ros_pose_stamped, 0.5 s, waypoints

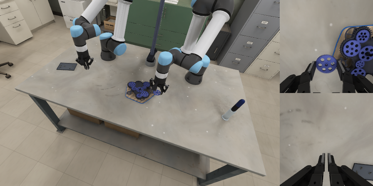R 399 -419 117, 0 1 -100, 44 -90 -1, 7. L 411 156 91, 0 1 -100, -19 -98 -1, 55. Camera 1088 195 796, -65 -16 -75, -32 95 7
right_pose: {position: {x: 0.3990, y: -0.4186, z: 0.1170}, orientation: {x: -0.974, y: -0.228, z: -0.003, w: 0.004}}
right_gripper: {position: 0.0071}
left_pose: {position: {x: 0.4115, y: 0.1561, z: 0.0913}, orientation: {x: -0.995, y: 0.096, z: 0.000, w: 0.004}}
left_gripper: {position: 0.0548}

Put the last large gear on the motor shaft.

right_pose: {position: {x: 0.3899, y: -0.5573, z: 0.1273}, orientation: {x: -0.998, y: -0.067, z: 0.000, w: -0.003}}
right_gripper: {position: 0.0085}
left_pose: {position: {x: 0.3584, y: 0.0329, z: 0.0902}, orientation: {x: -0.975, y: 0.221, z: 0.002, w: 0.000}}
left_gripper: {position: 0.0484}
